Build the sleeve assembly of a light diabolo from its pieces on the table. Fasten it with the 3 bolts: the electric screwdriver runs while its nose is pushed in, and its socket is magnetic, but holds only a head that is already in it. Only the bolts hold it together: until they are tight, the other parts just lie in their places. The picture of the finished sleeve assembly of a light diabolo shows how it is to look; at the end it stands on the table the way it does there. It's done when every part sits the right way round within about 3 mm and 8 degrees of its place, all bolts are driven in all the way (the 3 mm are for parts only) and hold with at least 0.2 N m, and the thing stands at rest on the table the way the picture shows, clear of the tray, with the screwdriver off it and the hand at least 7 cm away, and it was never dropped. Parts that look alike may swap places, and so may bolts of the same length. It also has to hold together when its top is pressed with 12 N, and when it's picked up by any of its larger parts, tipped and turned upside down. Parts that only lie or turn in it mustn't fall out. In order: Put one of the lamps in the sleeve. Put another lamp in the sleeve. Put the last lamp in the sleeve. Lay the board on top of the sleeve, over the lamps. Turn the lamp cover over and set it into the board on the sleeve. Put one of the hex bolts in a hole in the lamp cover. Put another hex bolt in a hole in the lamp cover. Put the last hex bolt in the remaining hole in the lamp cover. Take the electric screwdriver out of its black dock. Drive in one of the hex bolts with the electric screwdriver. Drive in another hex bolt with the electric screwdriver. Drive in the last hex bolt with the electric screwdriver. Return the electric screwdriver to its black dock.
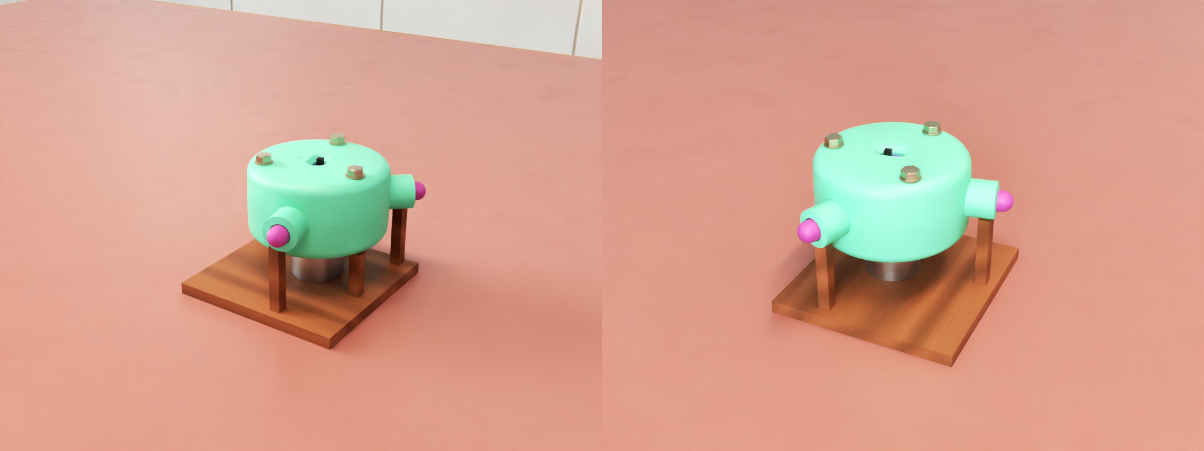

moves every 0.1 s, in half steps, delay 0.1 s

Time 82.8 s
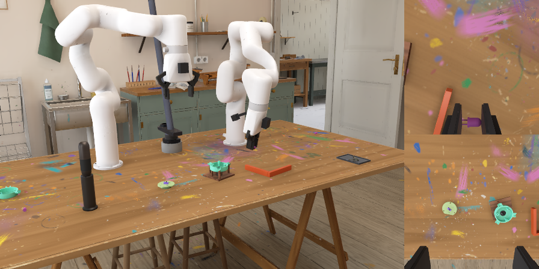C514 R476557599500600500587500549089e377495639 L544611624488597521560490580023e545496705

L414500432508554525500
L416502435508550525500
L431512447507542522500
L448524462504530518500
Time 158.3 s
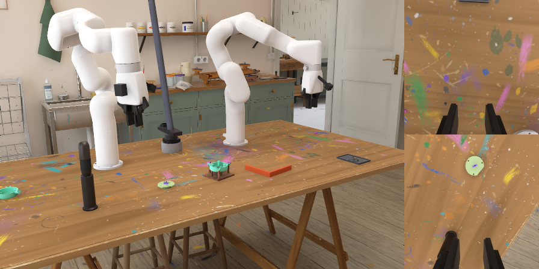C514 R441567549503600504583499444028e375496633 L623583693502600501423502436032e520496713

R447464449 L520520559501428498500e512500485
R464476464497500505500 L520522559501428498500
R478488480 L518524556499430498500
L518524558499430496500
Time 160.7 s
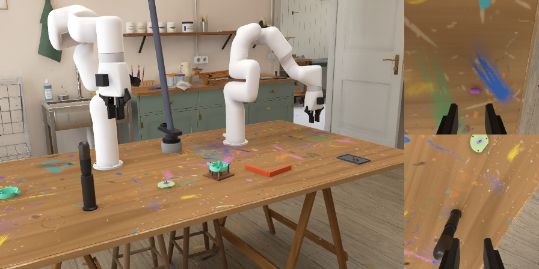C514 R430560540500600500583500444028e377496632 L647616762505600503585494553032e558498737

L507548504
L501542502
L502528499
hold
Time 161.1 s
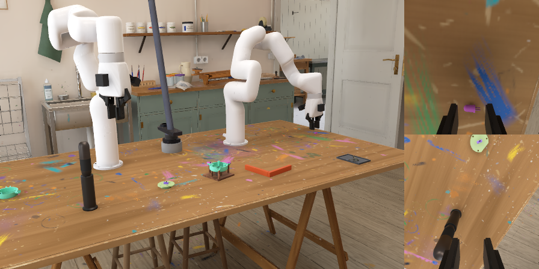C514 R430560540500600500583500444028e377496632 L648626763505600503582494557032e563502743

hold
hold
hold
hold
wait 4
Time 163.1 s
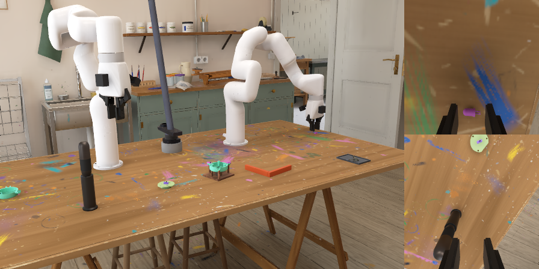C514 R430560540500600500583500444028e377496632 L648627763502599510582493557032e566502742

L502504499534502521500
L503502495534502521500
L503500497534500521500e540520490
L504500499532500521500
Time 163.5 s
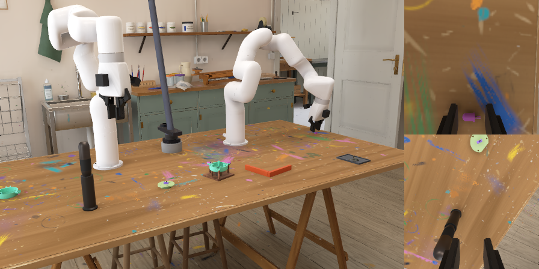C514 R430560540500600500583500444028e377496632 L649627762487593533584493554032e575506738

L505504497528502518500
L503506497523502514500
L501510498514500510500
L501514498
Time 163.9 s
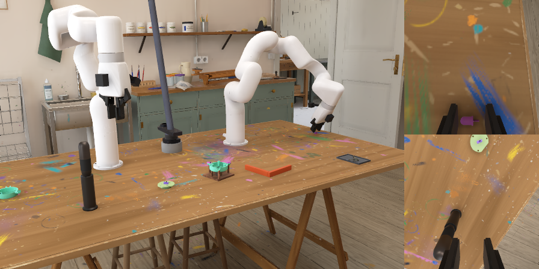C514 R430560540500600500583500444028e377496632 L650628762478585548585493552032e580509736

hold
L501504498
hold
hold
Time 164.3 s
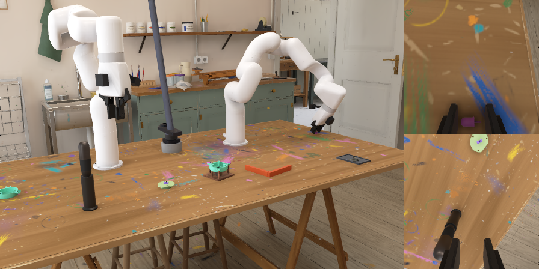C514 R430560540500600500583500444028e377496632 L650630762476583550585493552032e582511736

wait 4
L500500500502500501488
hold
hold
hold
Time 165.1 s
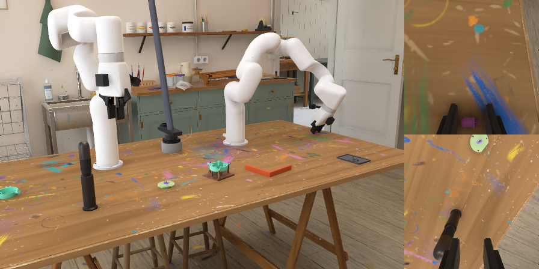C514 R430560540500600500583500444028e377496632 L650630762476583551585493552032e582511736

hold
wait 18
L500500500500500500514
L500500500500500500509
hold
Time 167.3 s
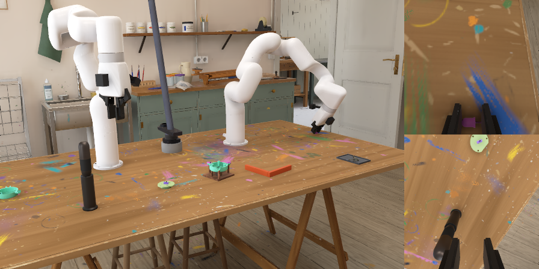C514 R430560540500600500583500444028e377496632 L650630762476583551585493552023e583511736

hold
hold
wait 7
L500494500
L500486500
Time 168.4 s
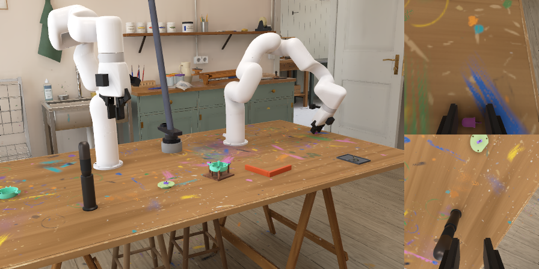C514 R430560540500600500583500444028e377496632 L650630762476583551585493552032e583511736

L500478500
L498478499
L500482500
hold
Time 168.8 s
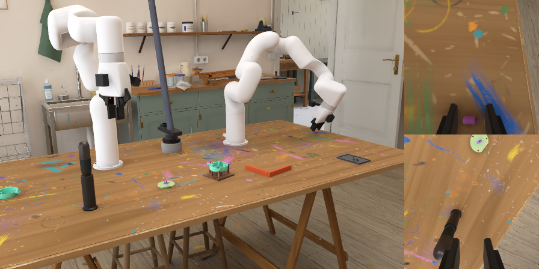C514 R430560540500600500583500444028e377496632 L649626762476583551585493552032e581509735

hold
hold
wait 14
L500500500498500499500
L502504501487500495500
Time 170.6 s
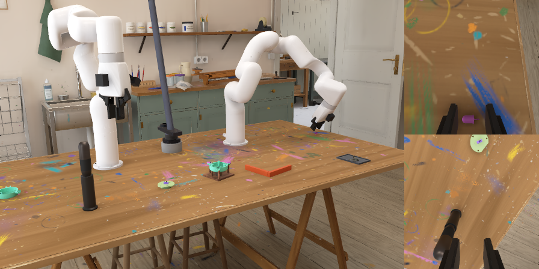C514 R430560540500600500583500444028e377496632 L650625762476583551585493552032e580509735

L508506502476502490500
L511508505461502482500
L512510501452502477500
L513510507448500476500e463490546
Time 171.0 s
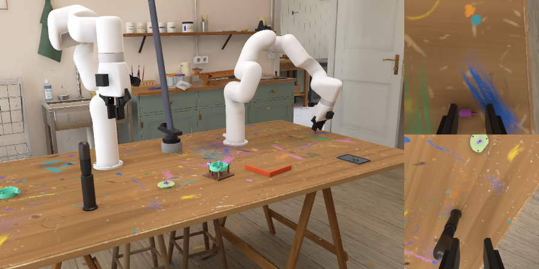C514 R430560540500600500583500444028e377496632 L651626762484593534585496552032e577507738

L515510506446502476500
L511510505458502481500
L508510502473502485500
L504512499486500492500
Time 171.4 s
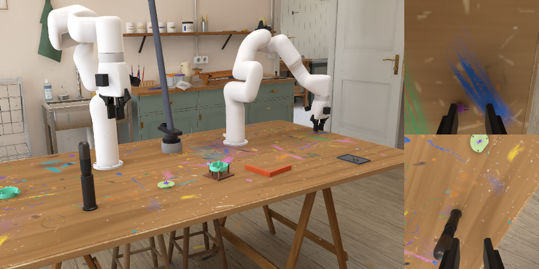C514 R430560540500600500583500444028e377496632 L654628763498600504586500551032e571506746

R500500500 L499512502
L499506502
L494504509
L490504514
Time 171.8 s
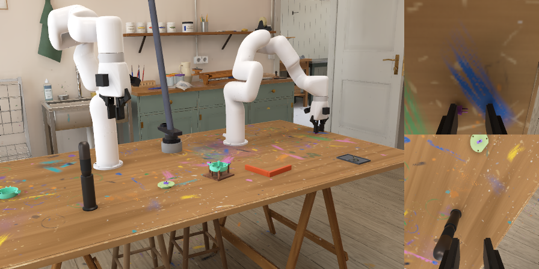C514 R430560540500600500583500444028e377496632 L654629763500600500586500552033e570507748

L490502514
L493496511
L494488507502500501500
L490484497514496504500
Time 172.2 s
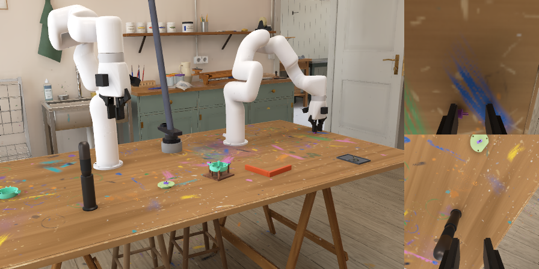C514 R430560540500600500583500444028e377496632 L652629766500600500586500552033e570507749

L483484494525492507500
L480488491529492508500
L480490499527492507500
L486496496517494505500
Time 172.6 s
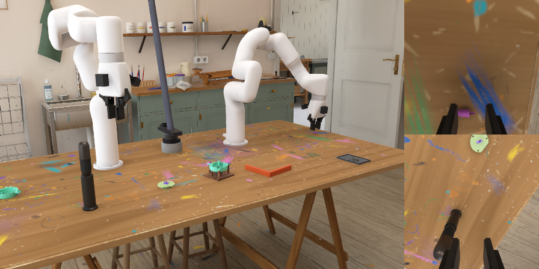C514 R430560540500600500583500444028e377496632 L649626765496599515583495556032e568504743

L495498497
L499498504
hold
hold
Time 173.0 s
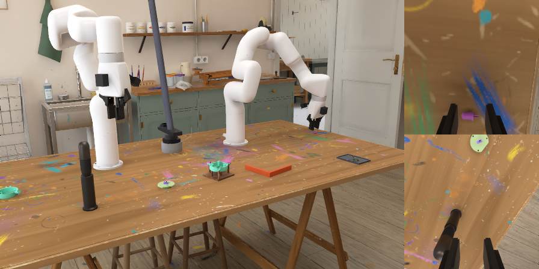C514 R430560540500600500583500444028e377496632 L648626765494598521582493557032e568503740

hold
hold
L500500500
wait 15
L501502498507500506500
L501504498515500512500
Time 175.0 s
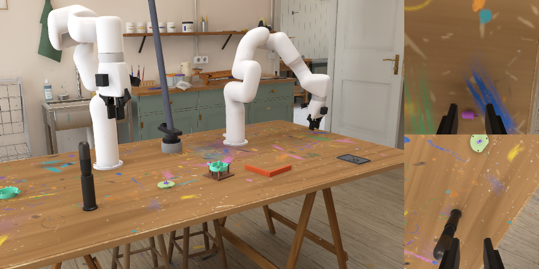C514 R430560540500600500583500444028e377496632 L648626765494598521582493557032e568503740

L503504495525500517500
L502502499532500519500e539520492
L503504495536500522500
L506504493535500524500
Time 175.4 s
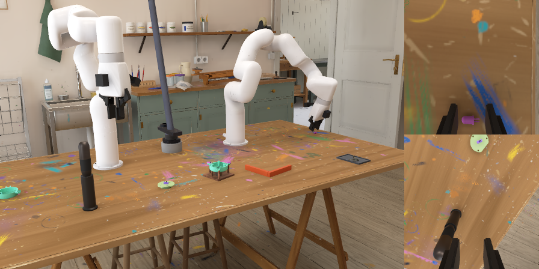C514 R430560540500600500583500444028e377496632 L648627764481589541583493555032e576507738

L506502493535500524500
L506502491535500524500
L504504491535500524500
L503504495535498524500
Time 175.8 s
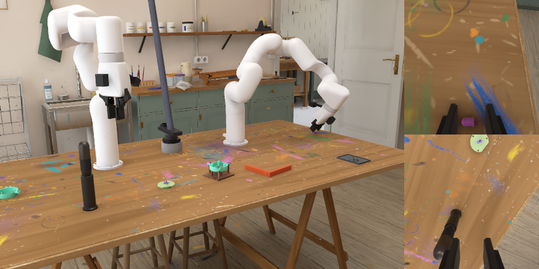C514 R430560540500600500583500444028e377496632 L649627763469576557584493554032e584512735

L504506493534498521500
L503506495530500518500
L503508497521500514500
L501512498
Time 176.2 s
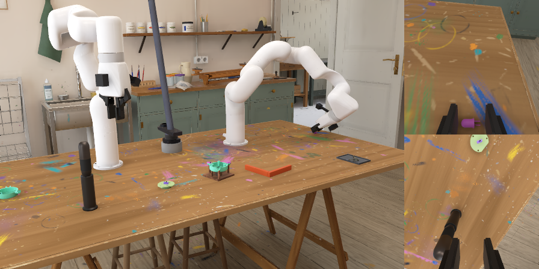C514 R430560540500600500583500444028e377496632 L650628762459557572584493553032e595522728

L500510500
hold
hold
hold
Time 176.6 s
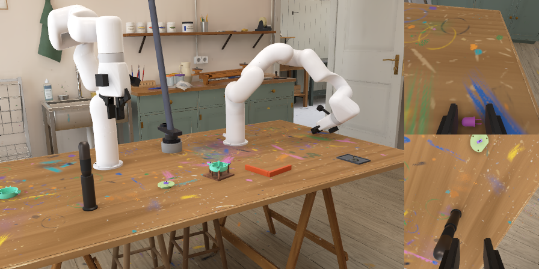C514 R430560540500600500583500444028e377496632 L650630762458555573584494553032e597525727

hold
hold
hold
hold
hold
L500500500500500500488
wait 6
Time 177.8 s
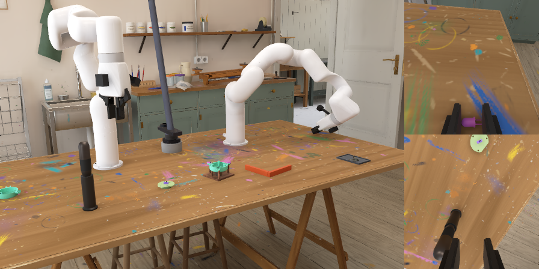C514 R430560540500600500583500444028e377496632 L650630762458555573584494553024e597525727

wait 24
L500496500
L502476501e492490506
L502454499
L502438499500500500500
